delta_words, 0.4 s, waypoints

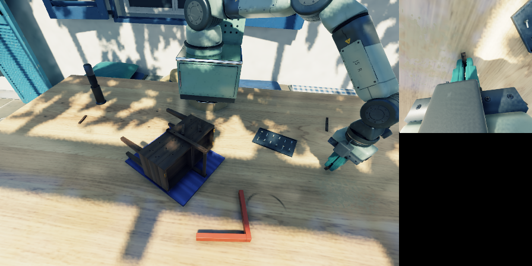R 430 468 384, -4 100 8, -42 -9 90, 7. Camera 502, 1 66 75, 100 -1 0

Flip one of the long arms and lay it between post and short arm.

R left 85 up 19 near 42 tipaway 12 cw 25 tipleft 3 close 7
